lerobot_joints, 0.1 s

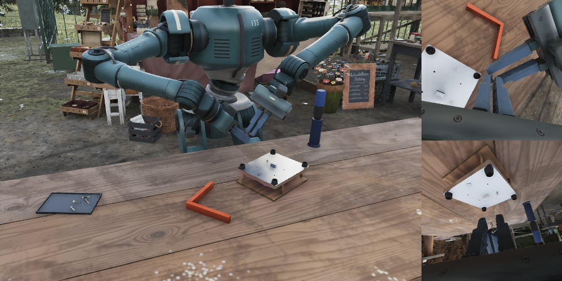R joints 76 58 -89 105 -59 50 120, 441 -118 160, 0 75 -67, -100 -1 0, 16. L joints 104 15 -115 95 -61 35 19, 441 -92 176, 0 -58 -82, -70 -58 41, 6. Torso joints 374. Base. Camera 1269 -522 557, -86 31 -41, 34 94 0
{"right_j1.pos": 75.9, "right_j2.pos": 57.5, "right_j3.pos": -88.7, "right_j4.pos": 104.7, "right_j5.pos": -59.2, "right_j6.pos": 50.3, "right_j7.pos": 119.5, "right_grip.pos": 14, "left_j1.pos": 104.1, "left_j2.pos": 15.1, "left_j3.pos": -115.4, "left_j4.pos": 94.9, "left_j5.pos": -60.8, "left_j6.pos": 34.8, "left_j7.pos": 18.9, "left_grip.pos": 5, "t1.pos": 374.3, "forward.pos": 0.0, "left.pos": 0.0, "turn_left.pos": 0.0}

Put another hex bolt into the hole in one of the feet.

{"right_j1.pos": 75.1, "right_j2.pos": 58.6, "right_j3.pos": -88.3, "right_j4.pos": 104.1, "right_j5.pos": -58.4, "right_j6.pos": 51.0, "right_j7.pos": 117.1, "right_grip.pos": 14, "left_j1.pos": 105.0, "left_j2.pos": 16.0, "left_j3.pos": -115.0, "left_j4.pos": 95.5, "left_j5.pos": -60.4, "left_j6.pos": 36.2, "left_j7.pos": 18.3, "left_grip.pos": 0, "t1.pos": 374.3, "forward.pos": 0.0, "left.pos": -0.1, "turn_left.pos": 0.0}
